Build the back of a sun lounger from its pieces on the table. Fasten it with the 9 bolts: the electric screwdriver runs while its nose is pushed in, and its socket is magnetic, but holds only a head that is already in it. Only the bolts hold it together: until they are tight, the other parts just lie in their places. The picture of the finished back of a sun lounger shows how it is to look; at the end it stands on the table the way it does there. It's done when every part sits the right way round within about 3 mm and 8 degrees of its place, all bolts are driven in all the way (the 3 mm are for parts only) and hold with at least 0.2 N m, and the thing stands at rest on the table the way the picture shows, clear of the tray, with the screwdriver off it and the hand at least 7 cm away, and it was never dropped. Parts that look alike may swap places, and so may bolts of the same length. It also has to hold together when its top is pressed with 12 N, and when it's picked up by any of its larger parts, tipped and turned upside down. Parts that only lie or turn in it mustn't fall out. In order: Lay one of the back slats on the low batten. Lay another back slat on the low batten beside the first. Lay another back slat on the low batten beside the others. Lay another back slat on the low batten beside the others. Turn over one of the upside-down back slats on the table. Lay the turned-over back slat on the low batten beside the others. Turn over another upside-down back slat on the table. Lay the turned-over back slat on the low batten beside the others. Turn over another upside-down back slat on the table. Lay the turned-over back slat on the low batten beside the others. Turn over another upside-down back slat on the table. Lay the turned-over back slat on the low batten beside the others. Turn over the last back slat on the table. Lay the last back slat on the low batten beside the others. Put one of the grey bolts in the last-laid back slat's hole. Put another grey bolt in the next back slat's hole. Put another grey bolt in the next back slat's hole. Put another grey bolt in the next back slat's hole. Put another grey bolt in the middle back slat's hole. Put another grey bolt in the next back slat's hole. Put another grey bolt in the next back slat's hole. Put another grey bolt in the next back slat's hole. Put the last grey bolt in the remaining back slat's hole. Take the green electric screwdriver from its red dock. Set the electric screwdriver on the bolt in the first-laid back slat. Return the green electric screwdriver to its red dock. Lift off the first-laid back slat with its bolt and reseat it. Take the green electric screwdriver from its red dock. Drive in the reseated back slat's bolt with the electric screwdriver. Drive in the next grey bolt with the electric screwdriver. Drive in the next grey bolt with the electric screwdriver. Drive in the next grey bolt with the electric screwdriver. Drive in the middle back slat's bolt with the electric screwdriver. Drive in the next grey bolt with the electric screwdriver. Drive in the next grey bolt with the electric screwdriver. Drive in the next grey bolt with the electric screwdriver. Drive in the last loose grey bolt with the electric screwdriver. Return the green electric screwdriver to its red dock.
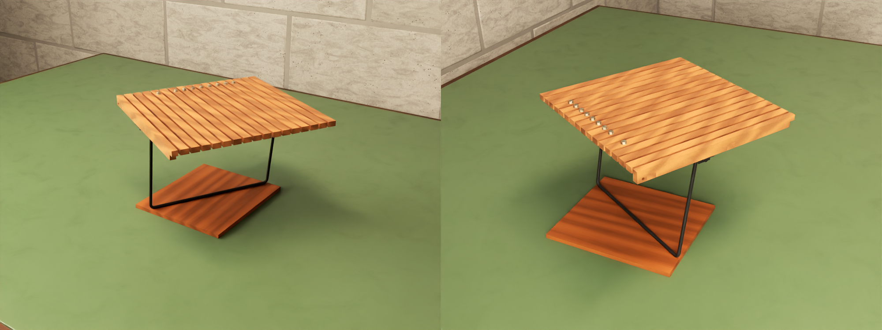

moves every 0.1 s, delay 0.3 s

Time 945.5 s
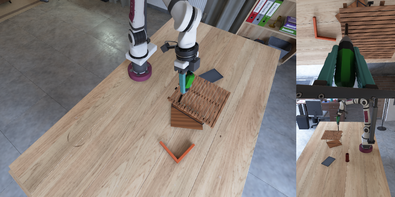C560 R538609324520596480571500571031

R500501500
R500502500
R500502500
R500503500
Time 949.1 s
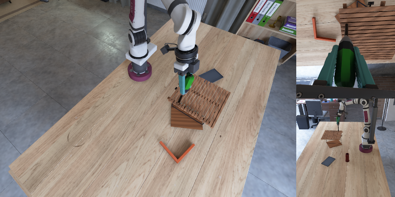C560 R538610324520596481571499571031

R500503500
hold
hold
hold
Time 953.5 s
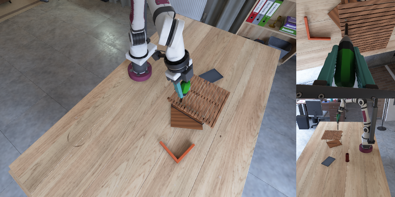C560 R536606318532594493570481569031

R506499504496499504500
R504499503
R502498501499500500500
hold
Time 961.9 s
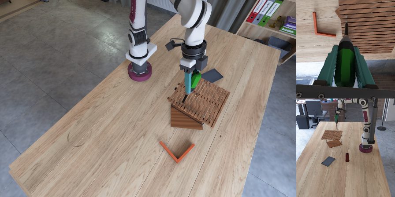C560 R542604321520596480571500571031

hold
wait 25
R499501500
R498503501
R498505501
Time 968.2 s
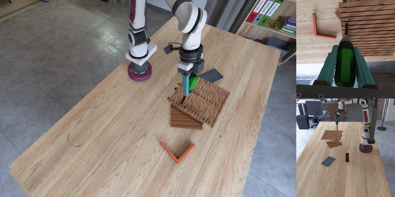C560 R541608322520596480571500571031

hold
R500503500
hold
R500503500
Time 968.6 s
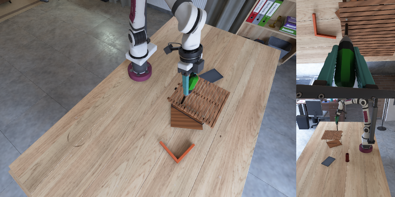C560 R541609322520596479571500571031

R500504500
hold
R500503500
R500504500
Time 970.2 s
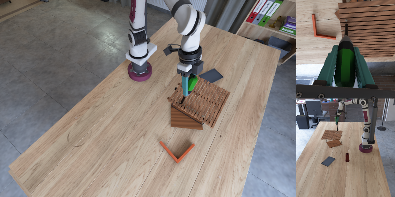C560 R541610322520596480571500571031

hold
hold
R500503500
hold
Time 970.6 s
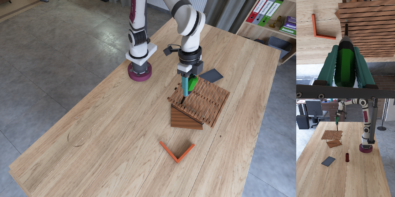C560 R541610322520596480571500571031

R501503500
hold
hold
R500503500
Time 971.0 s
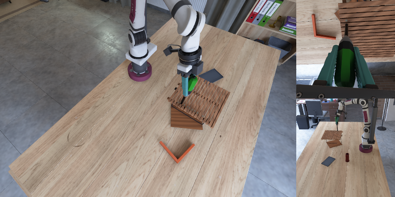C560 R541610322520596480571500571031

hold
R500503500
hold
hold
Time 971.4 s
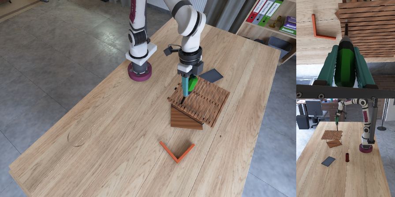C560 R541610322520596480571500571031

R500503499
R500504499
hold
hold
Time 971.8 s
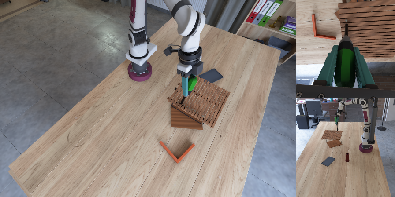C560 R541610322520596480571500571031

R500504500
hold
hold
hold
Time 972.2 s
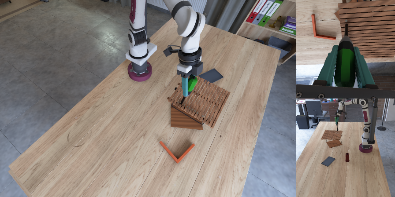C560 R541611322520596480571500571031

hold
hold
hold
hold
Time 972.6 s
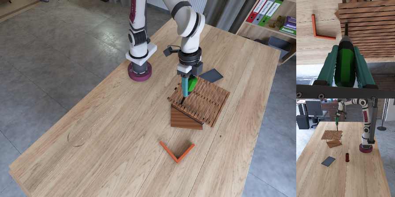C560 R541611322520596480571500571031

hold
hold
hold
hold
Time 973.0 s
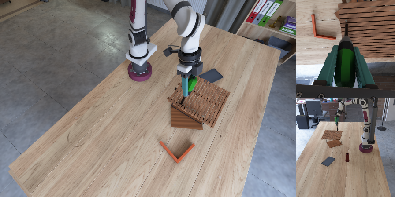C560 R541611322520596480571500571031

hold
hold
hold
hold
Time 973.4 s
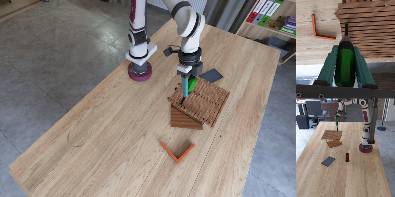C560 R541611322520596480571500571031

hold
hold
hold
hold
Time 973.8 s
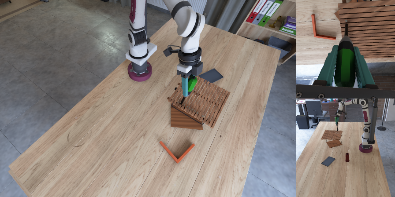C560 R541611322520596480571500571031

hold
hold
hold
hold
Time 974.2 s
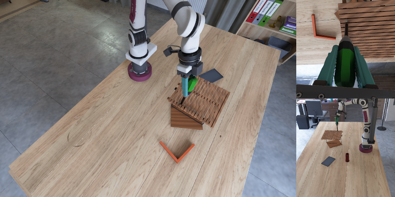C560 R541611322520596480571500571031

R499502500
R499499499
R497498498502500498500
R494499495505500496500
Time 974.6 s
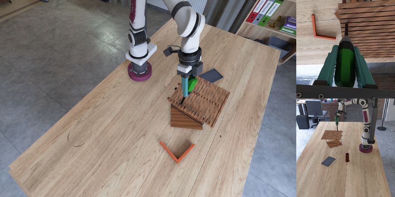C560 R541611322520596480571500571031

R492501492508500494500
R490501490510501492500
R489502489510501490500
R489503489510500490500
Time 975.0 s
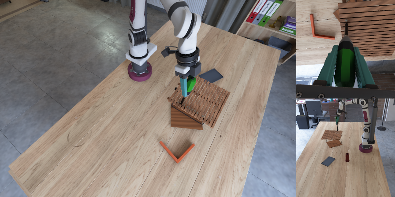C560 R539610321525596484570494571031

R489503489509500490500
R491504489508501491500
R492502491507501492500
R494499493504501494500
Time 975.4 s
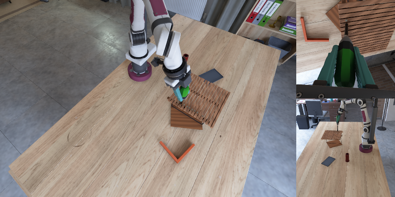C560 R535611317537593498568474568031

R498495496
R502491501498500502500
R506489505494500506500
R511488506491500509500
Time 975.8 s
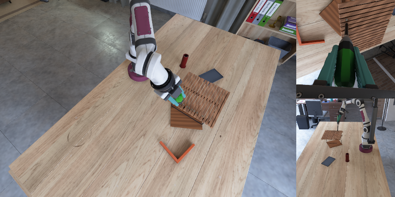C560 R531612312550586509564456563031

R515488507490500511500
R517489508489500511500
R517491508489500511500
R515494507490500510500
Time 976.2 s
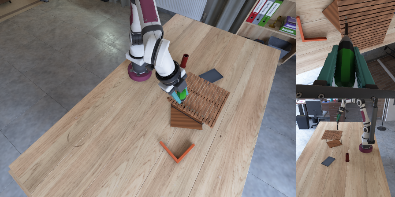C560 R534608314543590502567467566031

R513497506492500508500
R500500500500500500500
hold
hold
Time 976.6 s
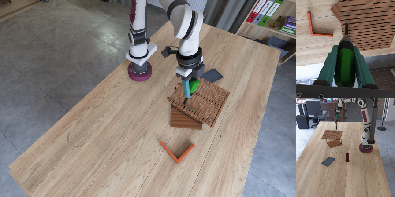C560 R541605317526596487571490570031

hold
hold
R500498500
hold
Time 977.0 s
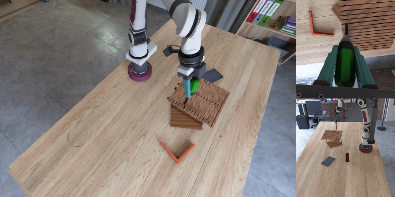C560 R541605317526596487571490570031

R503499502498500502500
R508498505495500505500
R509497506494500505500
R506498504
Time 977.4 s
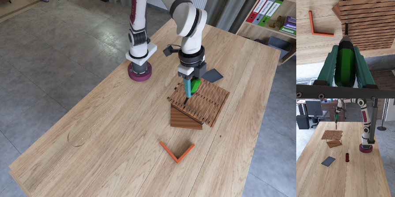C560 R541604317526596486571491570031

R502499501499499501500
R500499500
R500499500500500500500
hold
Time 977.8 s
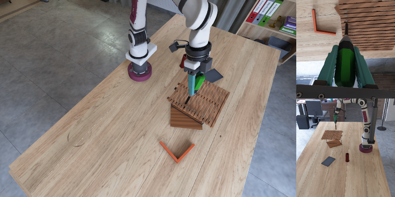C560 R544604319520596480571499570031

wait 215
R499501501
R498504502
R498505502
R498505501
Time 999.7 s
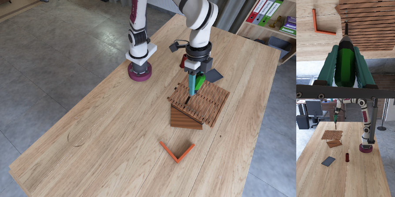C560 R544604319520596480571500571031

R498504501
R499503501
R499502500
hold
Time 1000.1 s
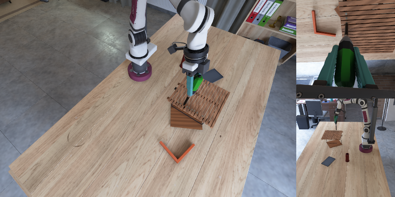C560 R543607320520596480571500571031

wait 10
R500500501
R501501501
R501502500
hold
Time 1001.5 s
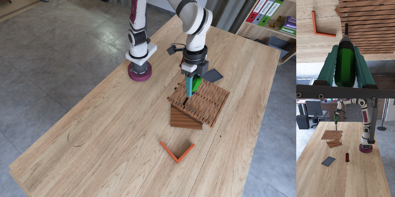C560 R543608320520596480571500571031

R499501500
hold
hold
hold
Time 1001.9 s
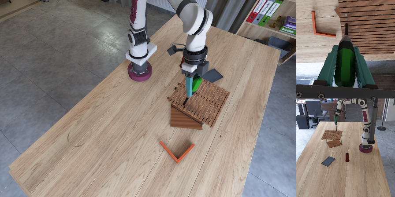C560 R543608320520596480571500571031

hold
hold
hold
hold
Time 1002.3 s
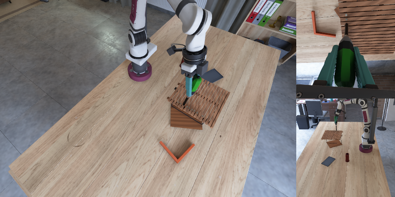C560 R543608320520596480571500571031

hold
hold
hold
hold
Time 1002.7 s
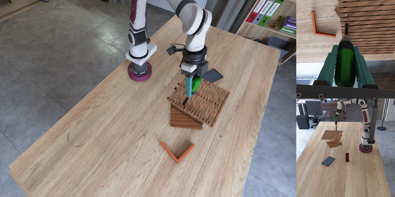C560 R543608320520596480571500571031

hold
R500503500
R500504500
hold
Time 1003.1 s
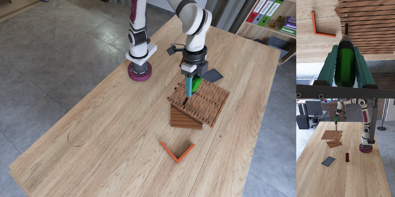C560 R543608320520596480571500571031

hold
R501502501
R500503501
hold
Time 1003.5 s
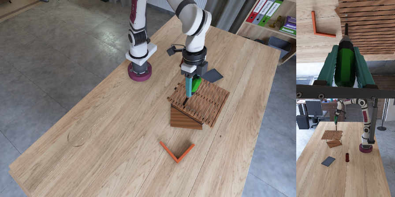C560 R543609320520596480571500571030

R500504500
hold
R500504500
hold
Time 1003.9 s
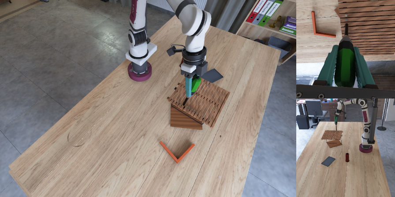C560 R543609320520596480571500571031

hold
hold
hold
hold
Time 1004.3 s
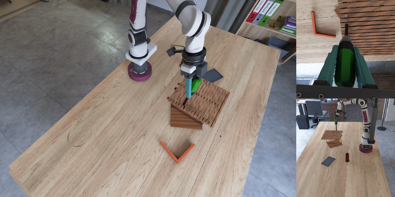C560 R543610320520596480571500571031

R500504500
hold
hold
hold
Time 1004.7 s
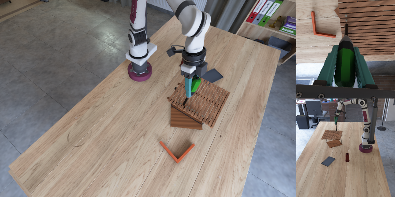C560 R543610320520596480571500571031

hold
hold
R500504500
hold
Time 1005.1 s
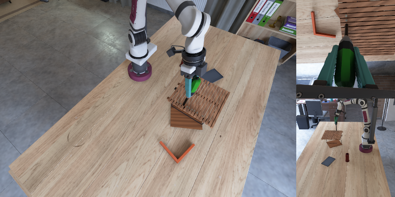C560 R543610320520596480571500571031

hold
hold
hold
hold
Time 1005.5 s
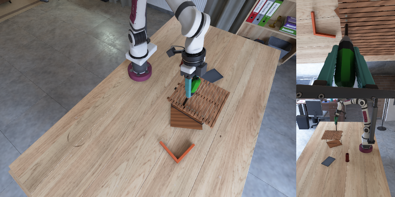C560 R543610320520596480571500571031

R500504500
hold
hold
hold
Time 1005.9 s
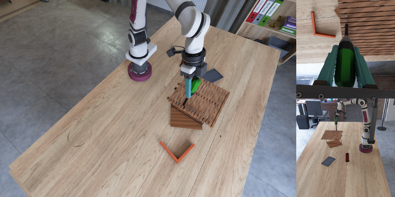C560 R543610320520596480571500571031

hold
hold
R500504501
hold
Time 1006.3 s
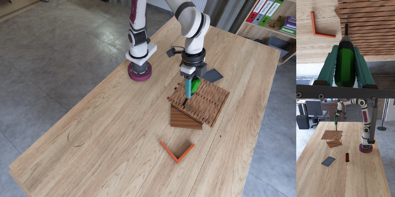C560 R543610320520596480571500571031

R500504500
hold
hold
hold
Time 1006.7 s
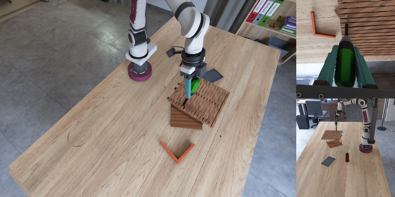C560 R543611320520596479571500571031

hold
hold
hold
hold
